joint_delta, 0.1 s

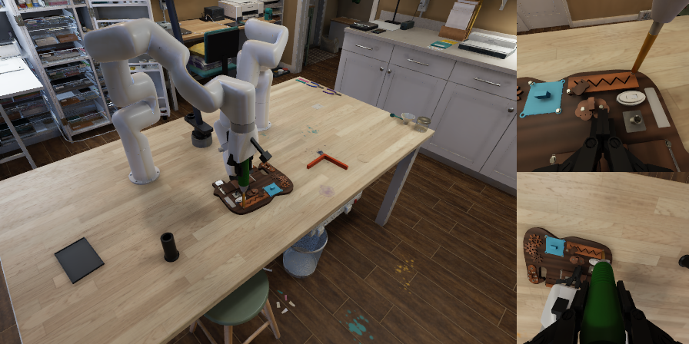R joints 9 1 14 117 0 61 16, 495 -141 217, 1 0 -100, 14 -99 0, 37. L joints 39 24 18 130 -113 41 144, 415 -67 39, 75 -17 -64, -22 -98 0, 0. Camera 1099 -630 826, -57 53 -63, 66 75 2

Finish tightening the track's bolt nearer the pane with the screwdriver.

R500499500498500502500464 L499517498494487498510500
